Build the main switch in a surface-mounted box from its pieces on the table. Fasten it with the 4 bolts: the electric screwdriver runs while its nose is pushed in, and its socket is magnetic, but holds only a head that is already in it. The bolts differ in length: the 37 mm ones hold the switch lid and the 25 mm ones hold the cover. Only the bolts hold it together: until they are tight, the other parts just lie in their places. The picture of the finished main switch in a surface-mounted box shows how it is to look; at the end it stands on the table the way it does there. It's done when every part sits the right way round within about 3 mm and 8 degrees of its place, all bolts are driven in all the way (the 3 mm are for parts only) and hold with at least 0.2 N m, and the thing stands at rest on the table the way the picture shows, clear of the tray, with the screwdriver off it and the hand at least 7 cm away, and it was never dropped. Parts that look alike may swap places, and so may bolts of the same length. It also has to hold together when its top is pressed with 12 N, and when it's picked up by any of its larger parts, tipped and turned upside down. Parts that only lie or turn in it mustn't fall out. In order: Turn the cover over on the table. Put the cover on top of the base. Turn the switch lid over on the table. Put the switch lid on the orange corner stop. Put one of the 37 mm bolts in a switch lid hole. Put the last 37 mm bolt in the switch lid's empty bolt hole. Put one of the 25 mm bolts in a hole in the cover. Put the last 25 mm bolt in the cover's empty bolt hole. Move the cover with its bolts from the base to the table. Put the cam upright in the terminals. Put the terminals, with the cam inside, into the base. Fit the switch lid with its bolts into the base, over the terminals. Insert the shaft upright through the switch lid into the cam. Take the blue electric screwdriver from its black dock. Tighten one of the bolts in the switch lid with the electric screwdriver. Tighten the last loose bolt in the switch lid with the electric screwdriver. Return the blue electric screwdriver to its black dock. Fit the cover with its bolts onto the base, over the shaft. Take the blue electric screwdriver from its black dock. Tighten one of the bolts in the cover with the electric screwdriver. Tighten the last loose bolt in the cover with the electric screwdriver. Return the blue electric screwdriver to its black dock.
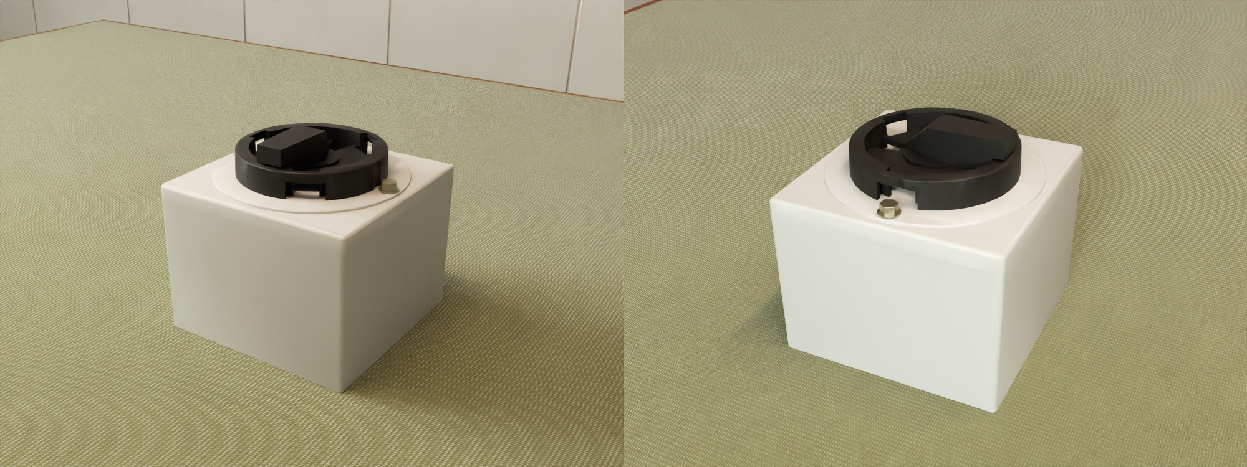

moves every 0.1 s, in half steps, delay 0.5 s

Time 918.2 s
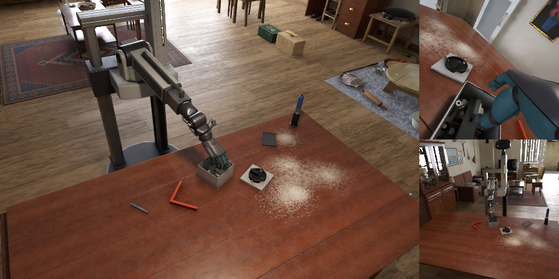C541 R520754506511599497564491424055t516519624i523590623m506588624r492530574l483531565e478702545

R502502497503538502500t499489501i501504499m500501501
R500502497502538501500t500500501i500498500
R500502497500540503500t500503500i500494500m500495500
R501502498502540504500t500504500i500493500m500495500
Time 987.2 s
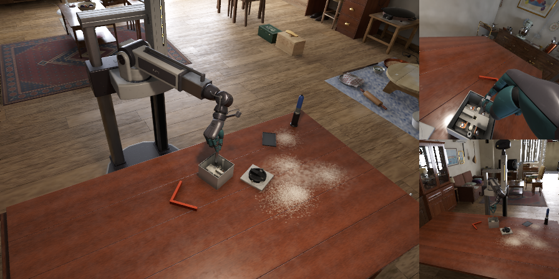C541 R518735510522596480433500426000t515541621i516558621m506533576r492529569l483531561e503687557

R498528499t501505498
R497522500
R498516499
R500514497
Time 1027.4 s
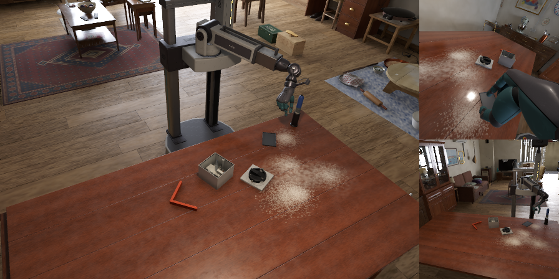C541 R616740593523595478430501429011t515526621i515569623m506536587r491531578l482532571e601691640

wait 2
Rt500497501i500504500m500501502
Rt500488502i501515500m499508512r499503511l500501504
Rt500478502i503525498m498530531r498514530l498506518
Rt500470500i504528496m498551534r497546543l492534534
Ri505522496m499552523r497563532l491558527
Rt500483498m500542508r499558513l491560510
Rm500523500r500529500l497536497
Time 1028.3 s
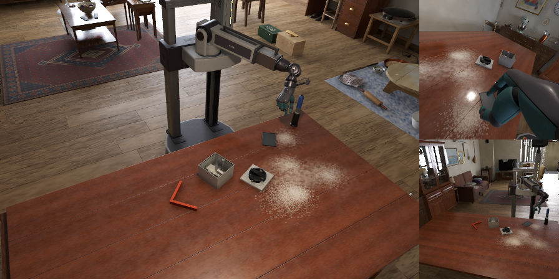C541 R616740593523595478430501429017t515523622i515573623m506538590r491531580l482532571e601691640

Rm500512499r500513497l499517494
Rr500507498l500507497
hold
hold
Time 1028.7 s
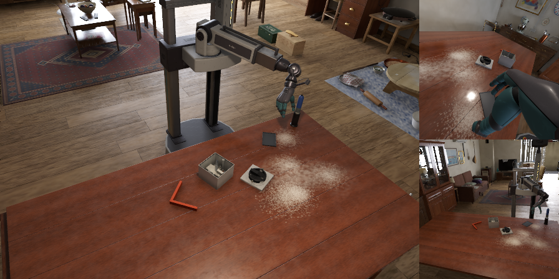C541 R616740593523595478430501429089t515494623i520603619m504594624r488590623l473584605e601691640

hold
hold
hold
hold
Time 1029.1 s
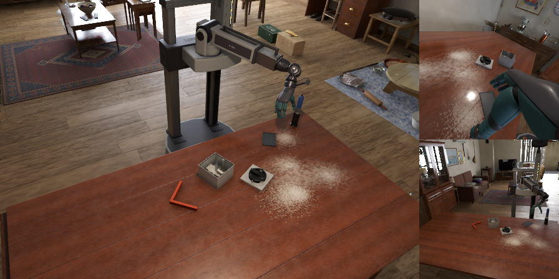C541 R616740593523595478430501429093t515490622i521604619m504605623r488605620l471601599e601691640

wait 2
R498498499
R502486501498496503500
R506470505497490508500
R512446511496482512500
R517430515494476518500
R518434516495474524500
R520446517496472526500
R522460518497474528500
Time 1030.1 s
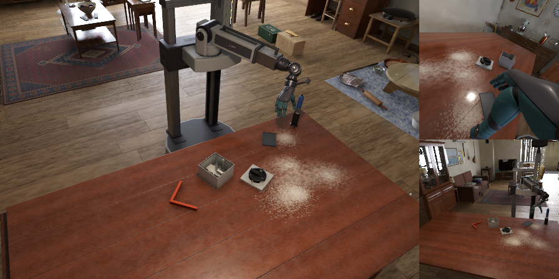C541 R617737594522595477432498427093t515490622i521604619m504605623r488606619l471601599e602689642

R522468518496474529500
R522476518498476530500
R520480517499476532500
R520484517499478532500
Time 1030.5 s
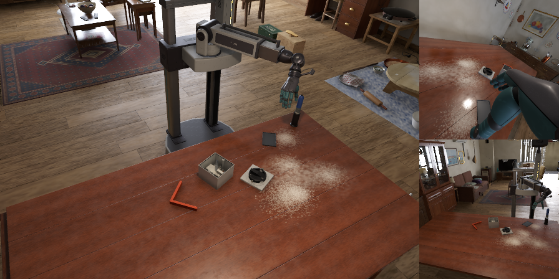C541 R620724597510597477448486416093t515490622i521604619m504605623r488606619l471601599e605679647

R522488518499478532500
R522492518501480533500
R519496518503480534500
R518500516503482534500
